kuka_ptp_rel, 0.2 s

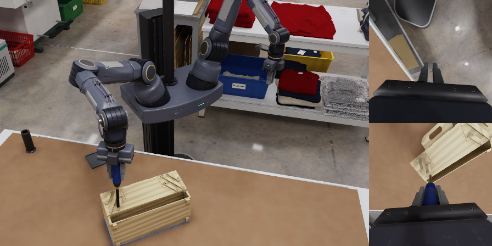R joints 60 49 70 64 -71 87 35, 516 -526 301, 7 -10 -99, 62 79 -3, 30. L joints -8 3 -23 116 -21 58 11, 345 330 312, 0 -1 -100, -26 97 -1, 11. Torso joints 592. Base. Camera 1339 -799 1186, -66 43 -62, 54 84 2

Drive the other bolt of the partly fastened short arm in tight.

R: PTP_REL {A1 -3.21, A2 2.17, A3 -1.22, A4 -7.55, A5 1.10, A6 4.26, A7 -4.19}
R: GRIP(0.4)
